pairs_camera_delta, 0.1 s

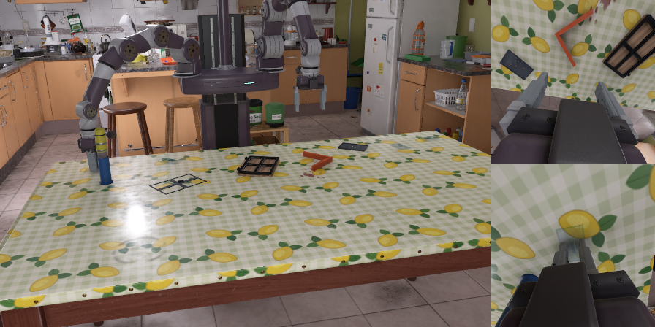R -582 13 1799, 3 94 33, 3 -34 94, 24. L 248 -218 1803, 3 94 33, -98 9 -17, 94. Base. Camera 602, -3 -94 -33

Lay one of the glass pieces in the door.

R: position x=+0 y=+0 z=+0 rotation rx=+0.1 ry=+0.0 rz=+0.0 grip=-24 | L: position x=+0 y=+0 z=+0 rotation rx=+0.0 ry=+0.0 rz=+0.1
